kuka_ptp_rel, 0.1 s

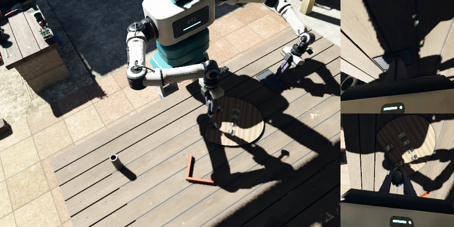R joints 96 30 -96 98 -85 86 -22, 459 -111 180, 0 0 -100, 100 -1 0, 31. L joints 45 68 -61 78 -72 77 80, 418 376 29, -8 -49 -87, 99 -17 0, 6. Torso joints 362. Base. Camera 1113 -584 1287, -54 21 -81, 51 85 -12

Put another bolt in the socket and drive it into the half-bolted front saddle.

R: PTP_REL {A1 0.01, A2 0.04, A3 0.00, A4 0.05, A5 -0.01, A6 0.00, A7 0.01}
R: GRIP(21.8)
L: PTP_REL {A1 -0.25, A2 -0.26, A3 -0.09, A4 -0.25, A5 -0.10, A6 -0.33, A7 -0.19}
L: GRIP(0.0)
